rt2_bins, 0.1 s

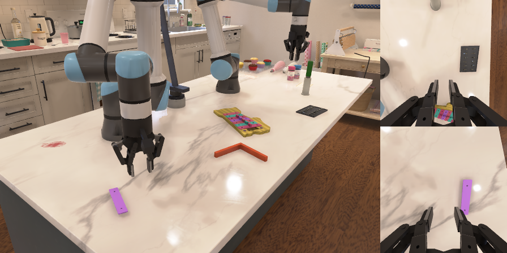R 453 -661 107, 0 1 -100, -44 -90 -1, 42. L 449 399 261, 0 0 -100, 98 -18 0, 21. Camera 979 -1115 516, -57 72 -39, 78 62 1

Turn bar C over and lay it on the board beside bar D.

0 128 110 123 128 128 128 129 128 128 128 128 128 128 192
